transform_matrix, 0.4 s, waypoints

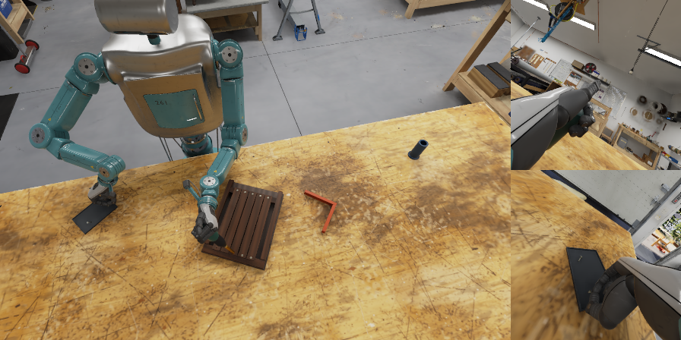R 426 -319 16, 15 4 -99, -7 -100 -5, 0, tips 18 38 106, 19 51 108, 7 44 69. L 712 49 217, 76 -65 -6, -62 -68 -39, 0, tips 65 -95 80, 22 -32 67, 5 -29 64. Base. Camera 965 223 961, -54 6 -84, 14 99 -3
right matrix: 0.986 -0.073 0.152 0.426 -0.080 -0.996 0.039 -0.319 0.148 -0.050 -0.988 0.016; gripper: 0.000; thumb: 0.018 0.038 0.106; index: 0.019 0.051 0.108; middle: 0.007 0.044 0.069
left matrix: -0.215 -0.618 0.756 0.712 -0.332 -0.681 -0.652 0.049 0.918 -0.391 -0.059 0.217; gripper: 0.000; thumb: 0.065 -0.095 0.080; index: 0.022 -0.032 0.067; middle: 0.005 -0.029 0.064
base: 0.000 0.000 0.000

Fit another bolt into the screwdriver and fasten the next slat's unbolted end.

right thumb: 0.018 0.040 0.106; index: 0.020 0.049 0.106
left matrix: -0.225 -0.616 0.755 0.708 -0.347 -0.673 -0.653 0.043 0.910 -0.409 -0.062 0.220; thumb: 0.065 -0.096 0.080; index: 0.022 -0.036 0.062; middle: 0.005 -0.034 0.058
